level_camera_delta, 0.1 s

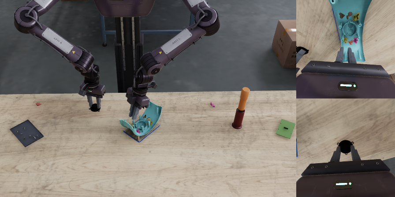R -261 1120 1224, 0 100 -1, -96 0 29, 32. L -69 1077 1105, -24 95 -19, 59 -1 -80, 13. Base. Camera 1176, 0 66 75, 100 0 0

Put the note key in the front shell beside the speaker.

R546486480500510500468 L536477517500508494500 B500500500
